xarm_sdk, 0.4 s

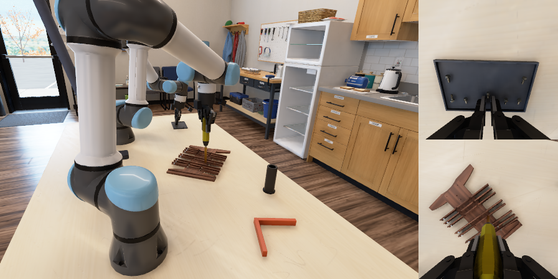R 407 -19 193, 1 -2 -100, 15 -99 2, 29. L 429 579 30, -17 2 -98, -11 -99 0, 8. Camera 39 -926 521, 36 85 -37, 92 -38 3
right.set_servo_cartesian([406.9, -19.5, 193.2, 179.0, -0.2, 8.4])
right.set_gripper_position(284)
left.set_servo_cartesian([428.8, 579.0, 29.7, -179.9, 10.1, -6.2])
left.set_gripper_position(80)

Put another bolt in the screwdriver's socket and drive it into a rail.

right.set_servo_cartesian([406.6, -18.8, 189.5, 179.7, -0.4, 8.1])
right.set_gripper_position(187)
left.set_servo_cartesian([428.7, 578.9, 28.8, -179.8, 10.1, -6.2])
left.set_gripper_position(11)
